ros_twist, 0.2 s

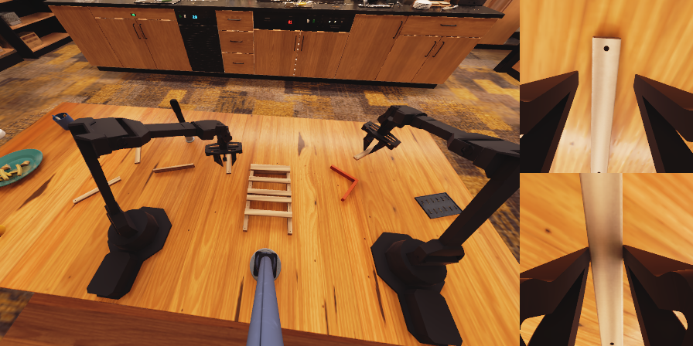R 506 -421 84, 0 0 -100, 81 59 0, 22. L 392 210 45, -1 1 -100, -22 97 1, 40. Camera -87 8 659, 58 6 -81, 11 -99 0

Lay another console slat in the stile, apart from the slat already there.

right_twist: {linear: {x: -0.020, y: 0.163, z: 0.011}, angular: {x: 0.00, y: 0.00, z: 0.67}}
right_gripper: {position: 0.020}
left_twist: {linear: {x: 0.016, y: 0.004, z: -0.011}, angular: {x: 0.00, y: 0.00, z: 0.00}}
left_gripper: {position: 0.039}
